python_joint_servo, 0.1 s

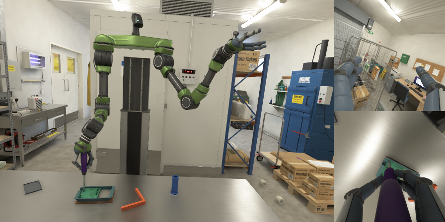R joints -10 0 89 -35 -70 -112, 507 -198 925, 2 4 -100, -64 77 2, 18, tips 0 -18 144, 12 18 146, -12 17 146. L joints 46 39 115 45 -50 74, 576 674 1658, 59 77 23, 73 -64 25, 118, tips 0 68 145, 12 -67 146, -12 -67 147. Torso joints 823. Base. Camera 1471 210 1433, -98 4 -17, 3 100 6
right.servo_j([-0.177, 0.005, 1.557, -0.605, -1.220, -1.961])
right.gripper.move(0.018)
right.move_thumb(0.000, -0.018, 0.144)
right.move_index(0.012, 0.018, 0.146)
right.move_middle(-0.012, 0.017, 0.146)
left.servo_j([0.809, 0.682, 2.013, 0.784, -0.876, 1.289])
left.gripper.move(0.118)
left.move_thumb(0.000, 0.068, 0.145)
left.move_index(0.012, -0.067, 0.146)
left.move_middle(-0.012, -0.067, 0.147)
torso.move(0.823)
base.move(0.000, 0.000, 0.000)

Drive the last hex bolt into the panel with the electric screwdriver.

right.servo_j([-0.177, 0.007, 1.536, -0.609, -1.207, -1.951])
right.gripper.move(0.003)
right.move_thumb(0.000, 0.010, 0.131)
right.move_index(0.012, -0.006, 0.135)
right.move_middle(-0.012, -0.008, 0.134)
left.servo_j([0.807, 0.683, 2.011, 0.781, -0.875, 1.290])
left.move_index(0.012, -0.066, 0.146)
left.move_middle(-0.012, -0.066, 0.146)
